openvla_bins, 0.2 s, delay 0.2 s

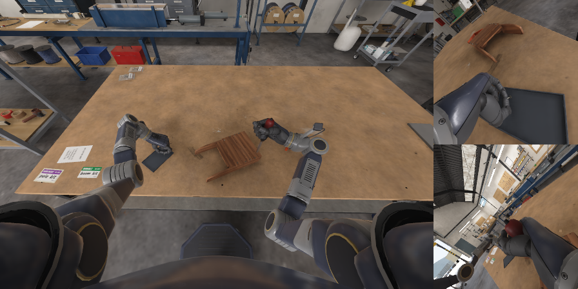R 130 -51 542, -97 18 -15, -23 -83 51, 0, tips 35 65 102, 20 39 67, 5 37 67, -9 33 63, -22 31 60. L -289 49 807, 0 66 75, -100 2 -2, 0, tips 18 -41 106, 19 -54 107, 7 -45 63, -10 -43 56, -22 -42 51. Base. Head 0 55. Camera 699, 0 -57 -82

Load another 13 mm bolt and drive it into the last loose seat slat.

128 128 128 128 128 128 0 128 128 128 128 128 128 128 128 128 128 128 128 128 128 128 128 126 125 128 124 123 0 128 128 128 128 128 128 128 128 128 128 128 128 128 128 128 128 128 128 128 128
